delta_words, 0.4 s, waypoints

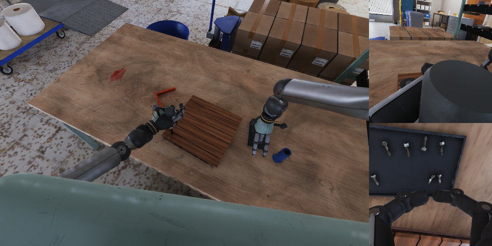R 351 738 363, -2 99 -12, -10 -12 -99, 4, tips 0 -12 129, 23 102 129, 0 10 130, -23 101 131. L -12 578 438, 74 -2 67, 67 -5 -74, 0, tips 0 -3 137, 23 31 54, 0 16 78, -23 34 49. Base. Camera 768, 0 86 52, 100 0 0

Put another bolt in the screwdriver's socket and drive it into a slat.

R right 2 down 8 near 2 cw 15 open 1t500500500i500500500m500500500r500503498 L down 5 near 1 tipright 1t500485493i499459467m501472441r501454470 B500500500
